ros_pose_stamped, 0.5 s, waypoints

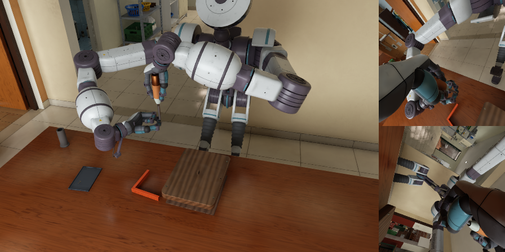R 516 -179 244, -34 94 -4, -94 -34 10, 0, tips 24 50 133, 28 66 135, 9 55 83. L 523 -184 381, 7 2 -100, 55 83 5, 24, tips 22 -34 152, 34 -79 154, 9 -79 154. Base. Camera 1537 259 971, -79 -24 -56, -28 96 -2
right_pose: {position: {x: 0.5165, y: -0.1791, z: 0.2441}, orientation: {x: -0.569, y: 0.443, z: 0.587, w: 0.367}}
right_gripper: {position: 0.0000}
right_thumb: {thumb_x: 0.0240, thumb_y: 0.0496, thumb_z: 0.1328}
right_index: {index_x: 0.0277, index_y: 0.0659, index_z: 0.1354}
right_middle: {middle_x: 0.0090, middle_y: 0.0548, middle_z: 0.0829}
left_pose: {position: {x: 0.5231, y: -0.1838, z: 0.3811}, orientation: {x: 0.290, y: 0.956, z: 0.019, w: 0.030}}
left_gripper: {position: 0.0245}
left_thumb: {thumb_x: 0.0221, thumb_y: -0.0341, thumb_z: 0.1525}
left_index: {index_x: 0.0336, index_y: -0.0788, index_z: 0.1540}
left_middle: {middle_x: 0.0089, middle_y: -0.0793, middle_z: 0.1537}
base: {forward: 0.0000, left: 0.0000, turn_left: 0.000}

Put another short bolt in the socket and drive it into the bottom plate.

right_pose: {position: {x: 0.5165, y: -0.1799, z: 0.2436}, orientation: {x: -0.569, y: 0.443, z: 0.587, w: 0.367}}
right_thumb: {thumb_x: 0.0241, thumb_y: 0.0512, thumb_z: 0.1321}
right_index: {index_x: 0.0286, index_y: 0.0633, index_z: 0.1337}
right_middle: {middle_x: 0.0090, middle_y: 0.0548, middle_z: 0.0830}
left_pose: {position: {x: 0.5222, y: -0.1839, z: 0.3683}, orientation: {x: 0.290, y: 0.956, z: 0.019, w: 0.030}}
left_gripper: {position: 0.0096}
left_thumb: {thumb_x: 0.0231, thumb_y: -0.0582, thumb_z: 0.1444}
left_index: {index_x: 0.0317, index_y: -0.0673, index_z: 0.1500}
left_middle: {middle_x: 0.0084, middle_y: -0.0678, middle_z: 0.1493}
